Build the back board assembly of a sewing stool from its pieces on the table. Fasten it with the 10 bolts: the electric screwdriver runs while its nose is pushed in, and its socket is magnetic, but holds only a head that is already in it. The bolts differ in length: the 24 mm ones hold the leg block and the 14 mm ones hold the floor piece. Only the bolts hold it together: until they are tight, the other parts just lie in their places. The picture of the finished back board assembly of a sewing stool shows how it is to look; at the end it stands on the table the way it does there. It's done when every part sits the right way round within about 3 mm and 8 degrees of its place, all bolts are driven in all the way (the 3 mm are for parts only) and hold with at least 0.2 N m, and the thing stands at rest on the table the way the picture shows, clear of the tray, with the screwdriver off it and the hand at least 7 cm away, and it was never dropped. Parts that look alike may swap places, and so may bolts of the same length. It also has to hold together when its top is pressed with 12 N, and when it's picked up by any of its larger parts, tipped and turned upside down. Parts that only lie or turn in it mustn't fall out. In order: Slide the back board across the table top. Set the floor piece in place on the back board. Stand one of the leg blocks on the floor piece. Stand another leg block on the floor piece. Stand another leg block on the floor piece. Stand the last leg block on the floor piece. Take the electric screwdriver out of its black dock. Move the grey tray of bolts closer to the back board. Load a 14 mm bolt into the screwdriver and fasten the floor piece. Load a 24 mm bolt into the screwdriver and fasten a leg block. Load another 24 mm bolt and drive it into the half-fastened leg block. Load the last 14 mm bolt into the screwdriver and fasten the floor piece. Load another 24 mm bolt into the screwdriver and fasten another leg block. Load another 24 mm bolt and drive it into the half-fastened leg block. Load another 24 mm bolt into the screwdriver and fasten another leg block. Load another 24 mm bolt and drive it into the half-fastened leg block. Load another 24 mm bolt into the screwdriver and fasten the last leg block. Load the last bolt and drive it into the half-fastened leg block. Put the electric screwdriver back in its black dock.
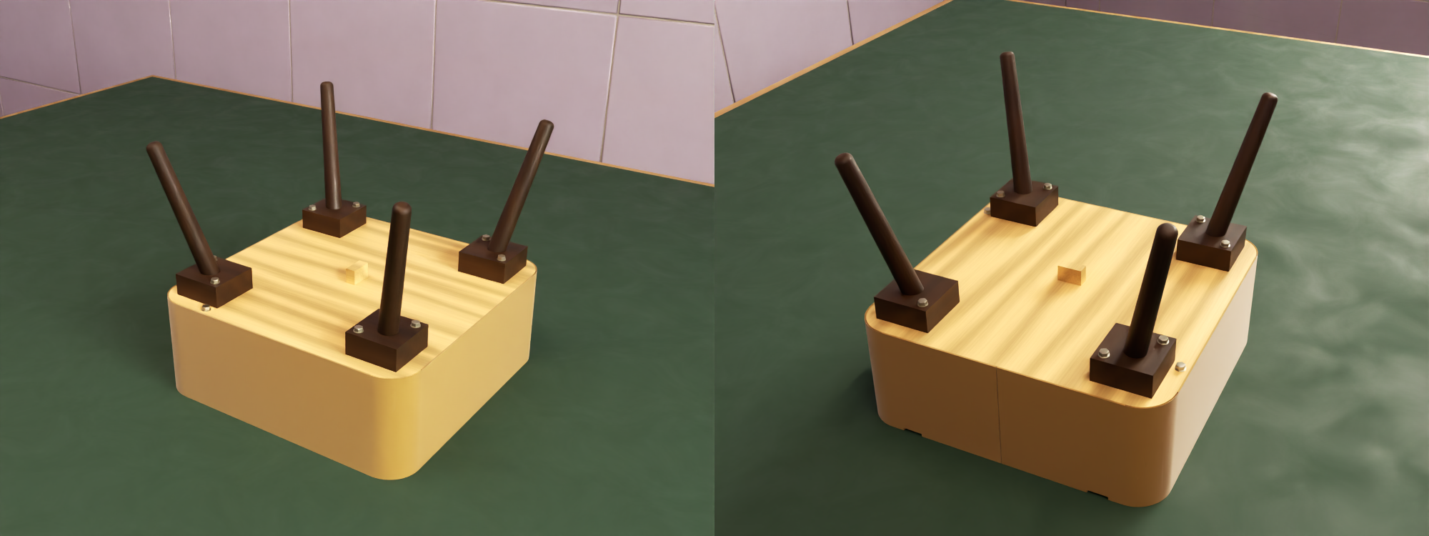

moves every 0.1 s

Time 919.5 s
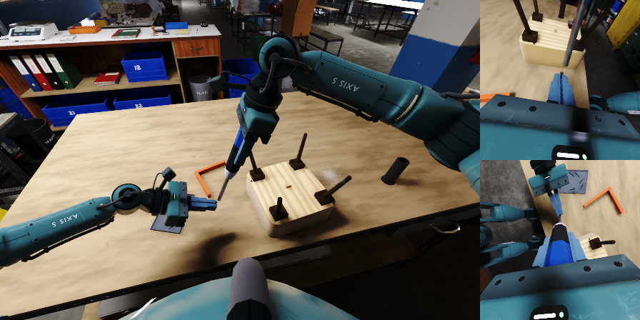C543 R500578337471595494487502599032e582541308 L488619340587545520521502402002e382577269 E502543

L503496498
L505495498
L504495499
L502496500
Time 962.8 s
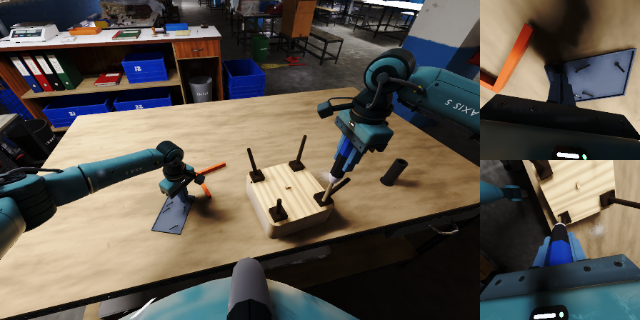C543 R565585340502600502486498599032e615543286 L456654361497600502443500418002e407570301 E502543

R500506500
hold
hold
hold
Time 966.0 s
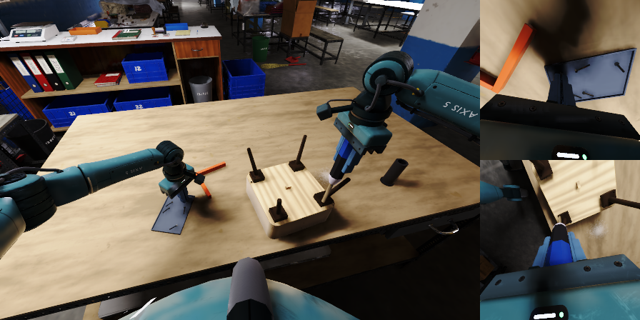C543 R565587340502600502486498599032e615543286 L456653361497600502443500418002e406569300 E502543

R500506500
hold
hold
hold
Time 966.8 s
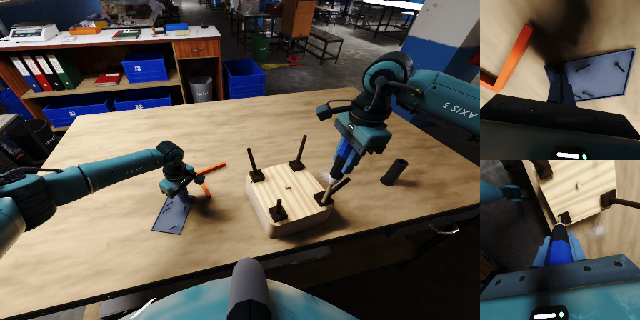C543 R565587340502600502486498599032e615543286 L456653361497600502443500418002e406569300 E502543

hold
hold
R500506500
hold
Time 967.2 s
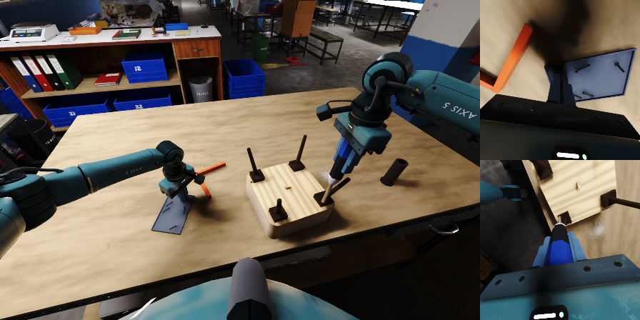C543 R565587340502600502486498599032e615543286 L456653361497600502443500418002e406569300 E502543

hold
hold
hold
hold
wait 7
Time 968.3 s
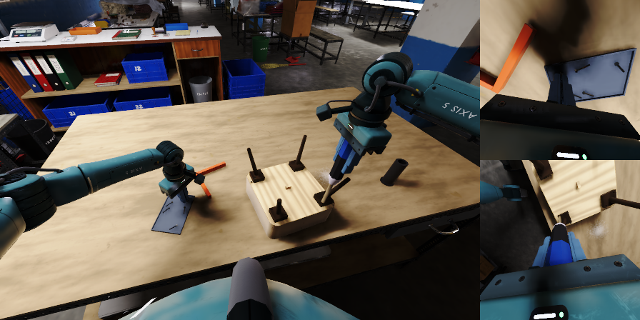C543 R565587340502600502486498599032e615543286 L456653361497600502443500418002e406569300 E502543

Re494533502
Le500499501
hold
hold
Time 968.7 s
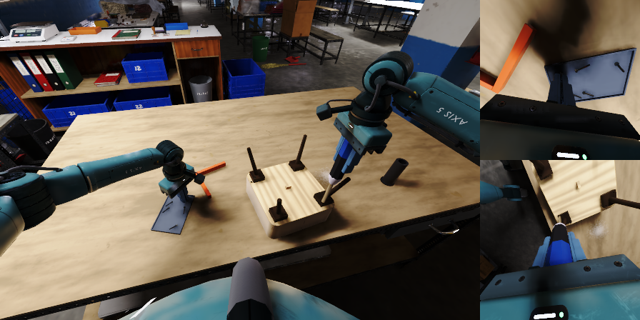C543 R565587340502600502486498599032e613550287 L456653361497600502443500418002e406569301 E502543

R500504500499497500500 L500500500
R500501500499494500500 L500496500
R501486500500494500500e502483500 L500488500
R500466500e503466501 L501481500
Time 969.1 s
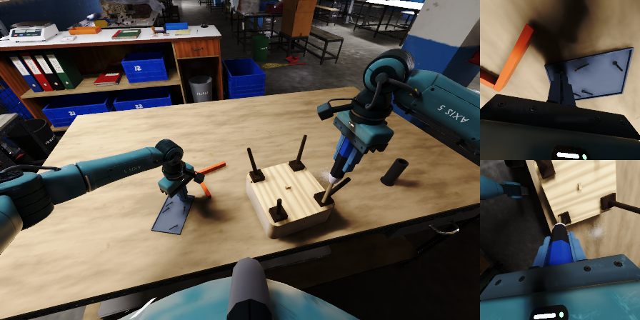C543 R565585340502600502480499598032e613548286 L456652360497600502443500418002e406568300 E502543

R488465499499500502500e497466506 L505477497501497496500
R470479499499501505500 L510478493502494490500e482497492
R458494499499501507500e485496515 L516482488502489484500
R454502498498501508500 L522486483501485478500
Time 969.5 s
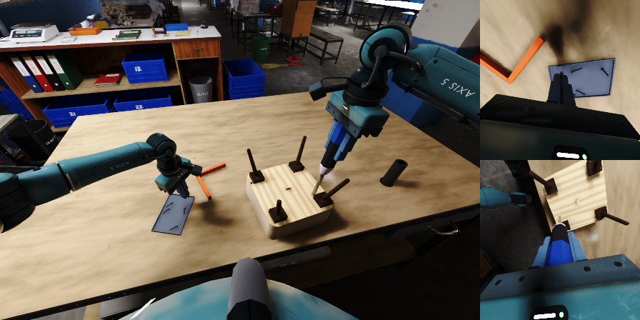C543 R554577340496600500481499598032e609541291 L461642358511599504452509413002e399566296 E502543

R452502497498502508500 L526485482501483474500
R451504497498502508500 L528489479499482473500
R450502499498502508500 L528489479497482471500
R450502499498501509500 L528488478496483470500
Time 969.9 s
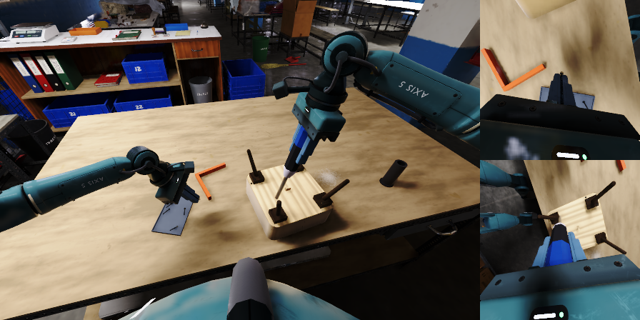C543 R532579339484599497484500599032e600543299 L473634351547588511483521404002e389570285 E502543

R450502498498501509500 L528487478495484470500
R452502497498502509500 L527486479493486470500
R455502497498502508500 L524487481492488472500
R461502498498501507500 L520488483493491475500
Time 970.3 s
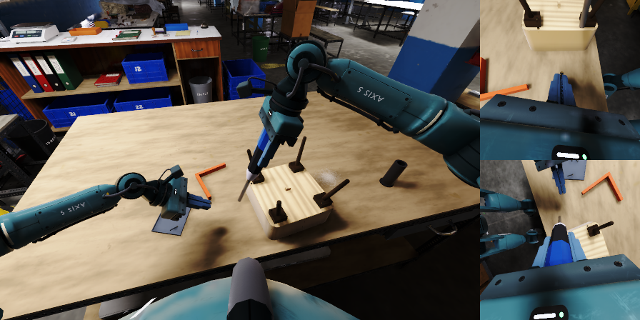C543 R511581338472596495486501599032e589547304 L484626343577561517513512402002e384576273 E502543

R471501498499501505500 L515491487494494481500
R481500499500501503500 L510494491496496488500
R491499500500500502500 L506497495498498494500
R497499500 L503499498
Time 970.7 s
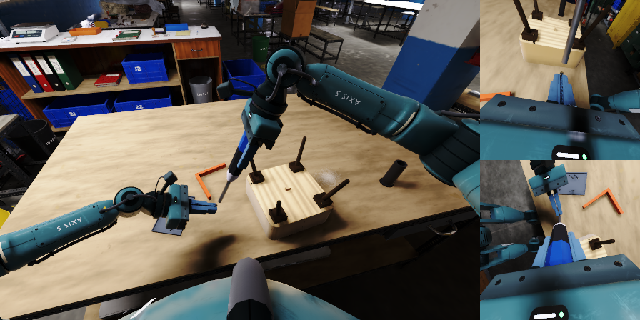C543 R501581337467594494487502599032e583548307 L488623340587546520521502402002e384581268 E502543

L501500500500500499500
hold
hold
hold
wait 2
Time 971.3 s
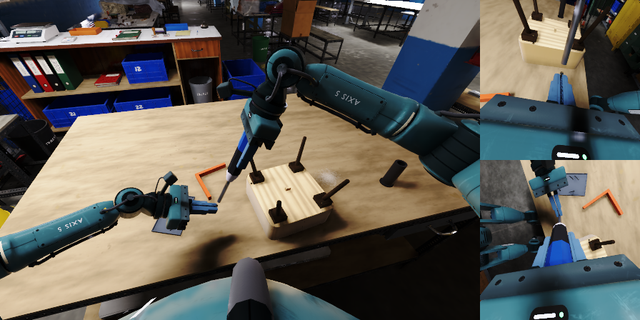C543 R501581337466594494486502599032e583548306 L489623340587545520521502402002e384581268 E502543

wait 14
L501498500
L502495501
L502493502
L502494501
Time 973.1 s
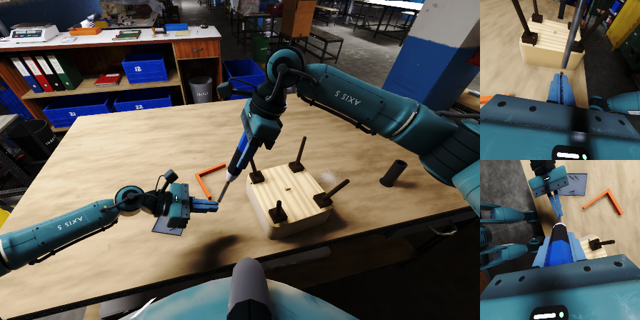C543 R501581337466594494486502599032e583548306 L489621340587545520521502402002e384580269 E502543

L502495500
L501495500
L501496500
L502496500
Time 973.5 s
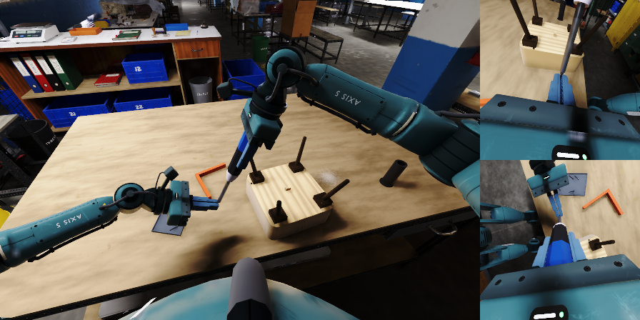C543 R501581337466594494486502599032e583548306 L490619340587545520521502402002e384579269 E502543

L503495500
L503493500
L504492500
hold
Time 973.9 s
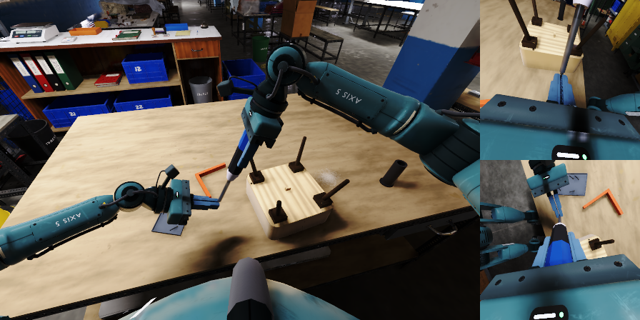C543 R502581337467594493486502599032e583548307 L490618340587546520521501402002e383578270 E502543

L503494501
L502495502501500499497
L502495502
L502494500
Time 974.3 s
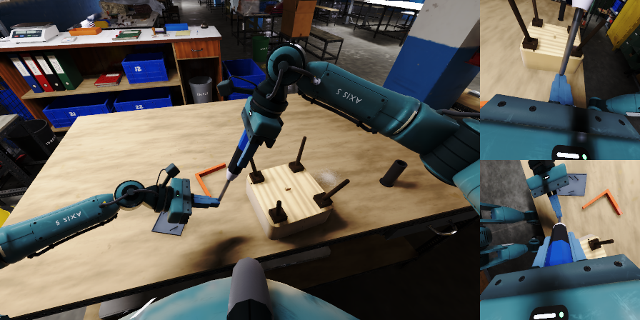C543 R502581338466594494487501599032e584548307 L491617341586546520521502402000e384578270 E502543

hold
L502495499
hold
hold
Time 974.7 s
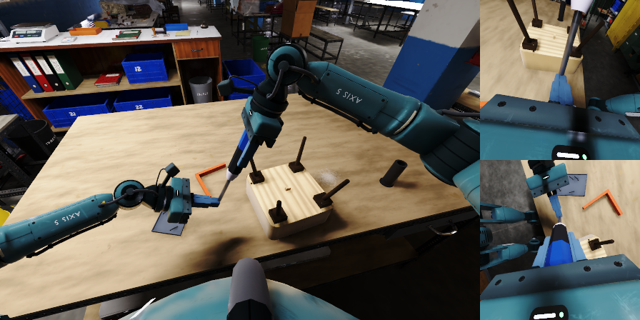C543 R502580337466594494486501599031e584548306 L491616340586546520522502402000e383578270 E502543

L502498500
L501502499
L500503499
L500501501
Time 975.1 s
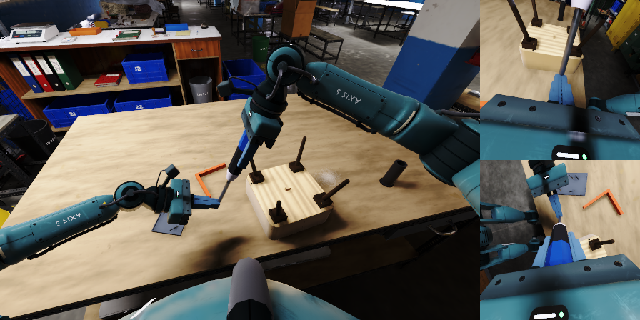C543 R501581337467594494486502599032e583548307 L490617340587546520521502402000e384579270 E502543

hold
L501499500500500500508
hold
hold
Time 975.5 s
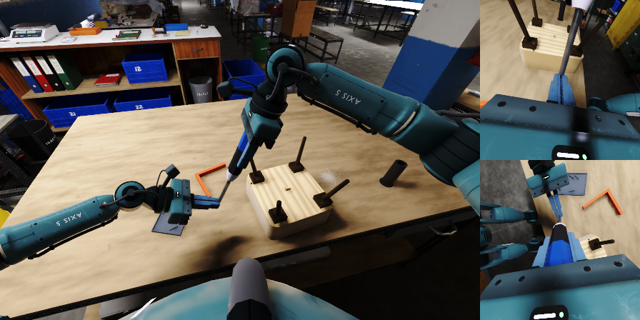C543 R502581337467594494486502599032e583548306 L490618340587546520521502402002e384579270 E502543

L500499500500500499500
hold
hold
hold
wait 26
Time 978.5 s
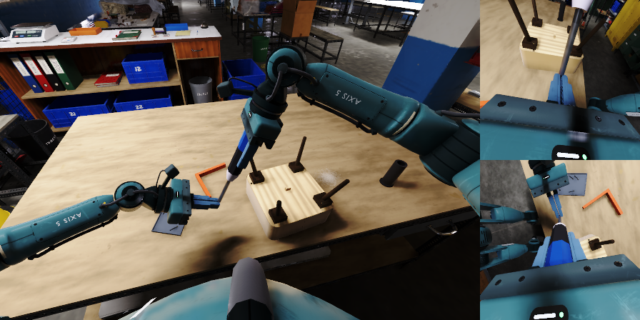C543 R501581337467594494487501599032e583548306 L490618340587545520521502402002e384579270 E502543

L501500500500500500514
L501500500500500500506
hold
hold
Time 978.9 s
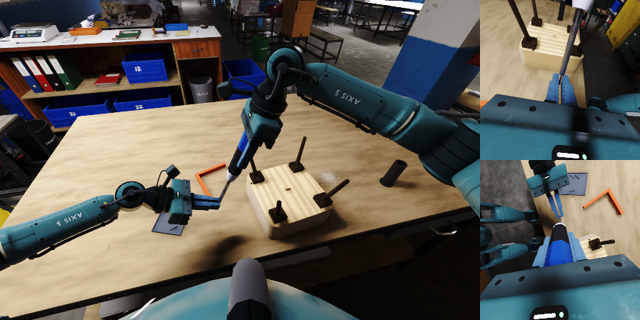C543 R501581337467594494486502599032e583548307 L491618340587546520521502402006e384579270 E502543

hold
L499500499
L496500499
L492500498
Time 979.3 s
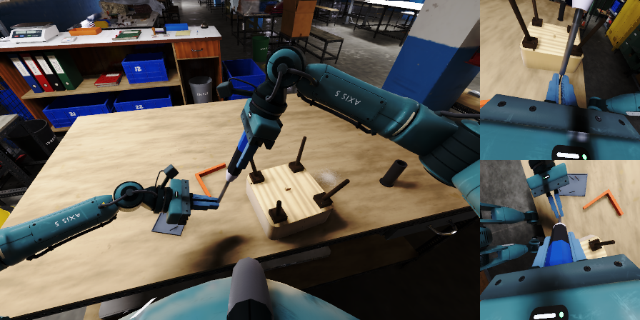C543 R501581337466594494486502599032e583548306 L489617340587545520521502402006e383579269 E502543

R504499500 L486503497498499504500
R511498501500500499500 L480508496495499509500
R522497503501500497500 L475514496492498515500
R534497506501500495500 L471520498489496523500
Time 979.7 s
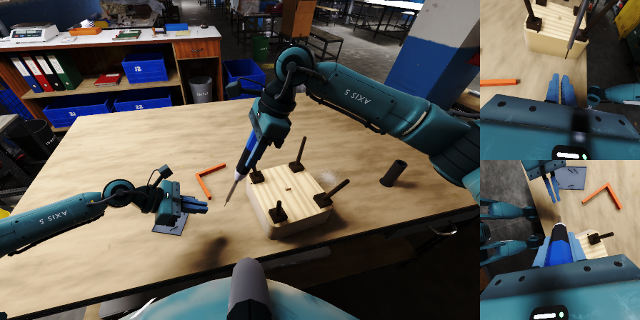C543 R508581338470595495486501599032e587548305 L480624339577561517524497403006e380573269 E502543

R544497508501500493500 L468524499487494528500
R549497509502500492500 L466526498487493531500
R551497509502500492500 L464527498487492532500
R552496508502500492500 L464526499488491533500
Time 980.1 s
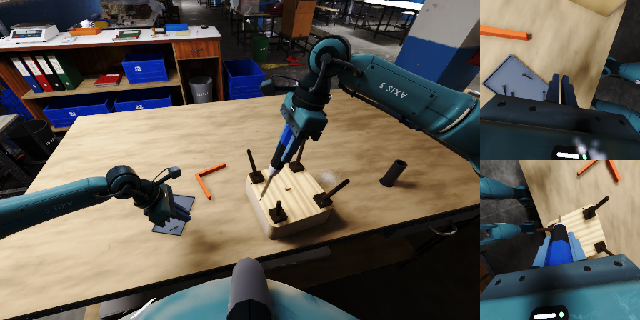C543 R530580342481598497487500599032e597545301 L462638338539592509537493407006e380567276 E502543

R554496509502500492500 L465524499489491532500
R554496509502500491500 L469521499491492528500
R554497509502500491500 L475516498493493522500
R553497508502500492500 L484510498496495515500
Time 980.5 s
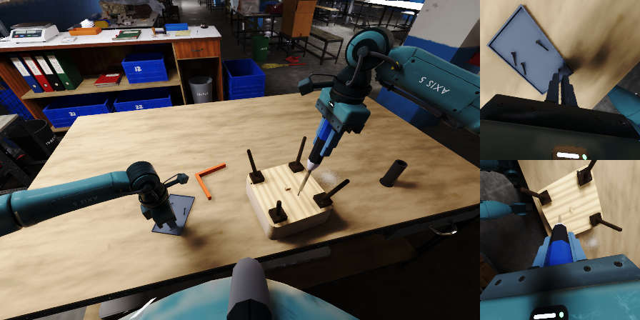C543 R554579346494600500486499599032e606542294 L446648337502600499549498413006e386568283 E502543

R547498508502501493500 L492506498498498509500
R537500506501500494500 L497502499
R524501504501500496500
R512501503500500498500
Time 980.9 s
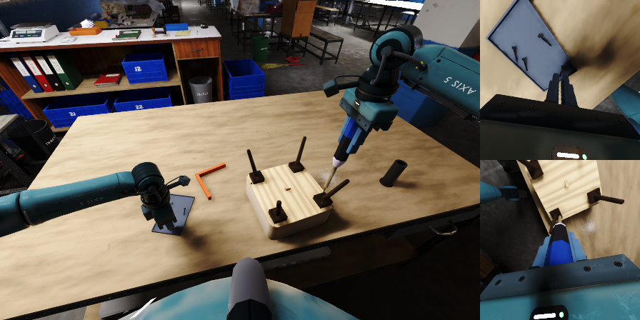C543 R568579348501600502487498599032e611541289 L445649337497600498550500414006e388569285 E502543

R505501501500500499500
hold
L500500500
hold
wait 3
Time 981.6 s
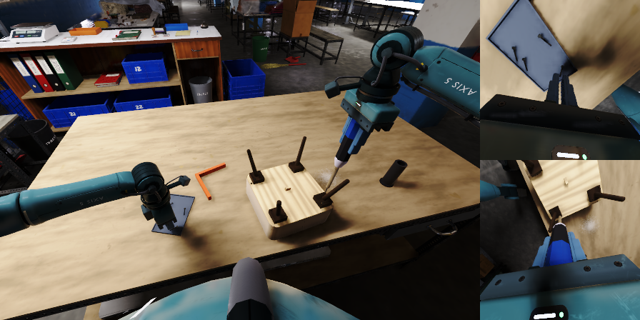C543 R569579348502600502487499599032e612541289 L445649337497600498550500413006e388569285 E502543

hold
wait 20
R500499500 L500501500
R500501500 L502505501500499500500
R500503501 L502508501
